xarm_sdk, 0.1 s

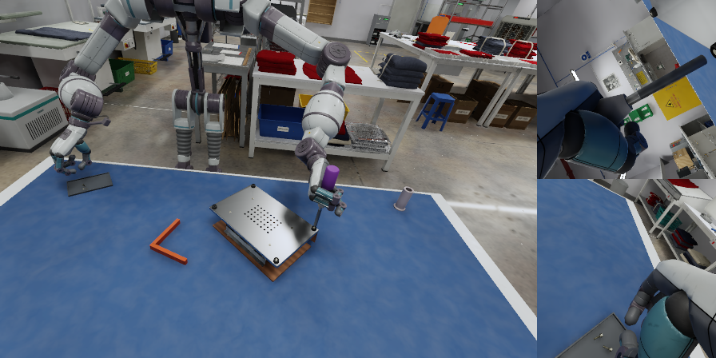R 568 -290 837, 0 0 -100, 88 -48 0, 1, tips 24 43 133, 27 74 136, 8 54 92. L 793 645 1002, 65 76 -2, -76 65 -8, 0, tips 48 -74 129, 29 -47 85, 8 -47 83. Base. Camera 1327 406 1461, -80 2 -60, -5 99 10
right.set_servo_cartesian([567.6, -290.4, 837.0, 179.9, 0.0, 61.5])
right.set_gripper_position(4)
right.move_thumb(24.4, 42.9, 133.1)
right.move_index(26.8, 73.8, 135.8)
right.move_middle(8.3, 54.0, 92.5)
left.set_servo_cartesian([792.6, 645.5, 1001.9, -103.7, 85.0, -54.4])
left.set_gripper_position(0)
left.move_thumb(47.9, -74.2, 129.2)
left.move_index(29.4, -47.1, 85.3)
left.move_middle(7.5, -47.1, 83.3)
base.move(0.0, 0.0, 0.0)

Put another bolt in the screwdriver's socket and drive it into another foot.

right.set_servo_cartesian([567.0, -290.5, 836.4, 180.0, 0.0, 61.5])
right.set_gripper_position(2)
right.move_thumb(24.4, 42.7, 133.1)
right.move_index(26.8, 73.7, 135.7)
right.move_middle(8.2, 54.1, 92.4)
left.set_servo_cartesian([791.6, 645.2, 1003.8, -108.9, 84.8, -59.6])
left.move_thumb(46.2, -77.9, 127.5)
left.move_index(31.2, -56.9, 71.9)
left.move_middle(7.7, -57.9, 73.0)
base.move(0.0, -0.1, 0.0)
